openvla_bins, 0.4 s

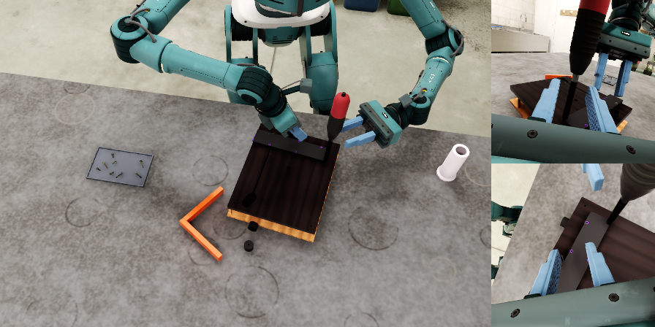R 123 -81 1186, 50 39 77, 35 72 -59, 34. L 230 -64 1155, -90 33 -30, -44 -72 53, 36. Base. Camera 1830, 0 -54 -84

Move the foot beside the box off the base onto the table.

122 93 137 96 46 84 80 129 128 128 128 128 128 83 128 128 128
